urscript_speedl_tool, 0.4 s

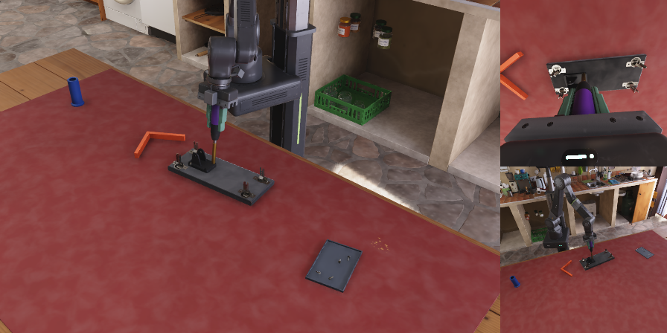R -102 820 1345, -9 99 -14, 83 0 -56, 30. Base. Camera 971, 0 59 81, 100 0 0

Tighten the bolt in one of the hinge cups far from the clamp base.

speedl(in_tool([0.035, 0.000, -0.001, -0.01, -0.26, 0.00]), a=5)
rq_move(254)
set_base([0.000, 0.000, 0.000])
